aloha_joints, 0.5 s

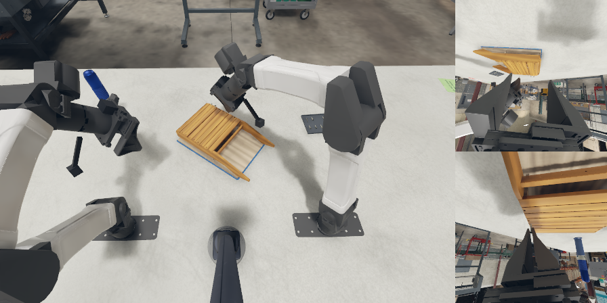R joints 39 21 89 35 90 -18, 435 -15 861, 44 36 -82, -79 58 -17, 6. L joints -5 -37 121 68 59 -47, 247 256 940, 45 -48 -75, 76 65 3, 70. Camera -90 -1 1392, 55 -1 -84, -2 -100 0
[-0.093, -0.649, 2.106, 1.194, 1.024, -0.822, 0.93, 0.677, 0.361, 1.555, 0.614, 1.565, -0.311, 0.08]

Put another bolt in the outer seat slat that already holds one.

[-0.093, -0.649, 2.106, 1.194, 1.024, -0.822, 0.93, 0.880, 0.382, 1.555, 0.417, 1.603, -0.157, 0.00]
